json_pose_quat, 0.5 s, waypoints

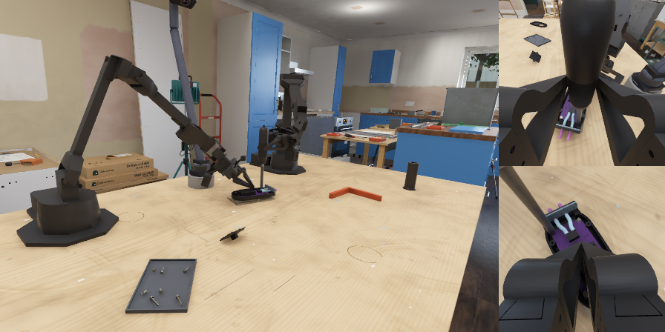R 229 25 46, 54 48 -69, 66 -75 0, 0. L 229 86 171, -15 -91 -38, -99 17 -1, 32. Camera 836 -689 337, -64 74 -23, 75 66 4
{"right": {"position": [0.229, 0.025, 0.046], "rotation": [0.140, -0.859, -0.325, -0.369], "gripper": 0.000}, "left": {"position": [0.229, 0.086, 0.171], "rotation": [0.424, 0.533, -0.637, 0.362], "gripper": 0.032}}

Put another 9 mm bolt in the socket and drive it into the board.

{"right": {"rotation": [0.139, -0.860, -0.325, -0.368]}, "left": {"rotation": [0.428, 0.534, -0.633, 0.362], "gripper": 0.027}}
